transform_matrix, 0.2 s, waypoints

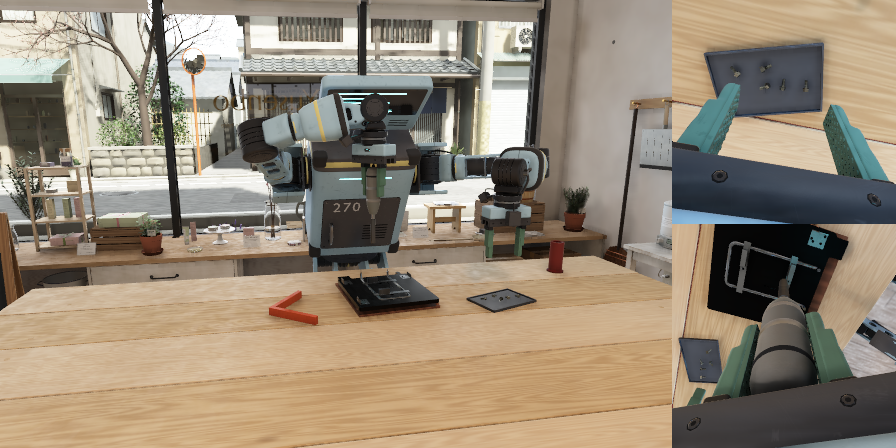R 457 -42 1043, 0 0 -100, -82 -58 0, 37. L 533 288 883, 0 0 -100, 0 100 0, 70. Base. Camera 1572 -309 1201, -97 15 -21, 15 99 -1
right matrix: 0.576 -0.818 -0.001 0.457 -0.818 -0.576 0.002 -0.042 -0.002 0.000 -1.000 1.043; gripper: 0.037
left matrix: -1.000 0.000 0.001 0.533 0.000 1.000 -0.001 0.288 -0.001 -0.001 -1.000 0.883; gripper: 0.070
base: 0.000 0.000 0.000

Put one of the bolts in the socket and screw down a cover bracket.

right matrix: 0.573 -0.819 0.003 0.456 -0.819 -0.573 0.008 -0.041 -0.005 -0.007 -1.000 1.043; gripper: 0.027
left matrix: -1.000 -0.005 0.003 0.533 -0.005 1.000 0.001 0.288 -0.003 0.001 -1.000 0.883
base: 0.000 -0.012 0.000
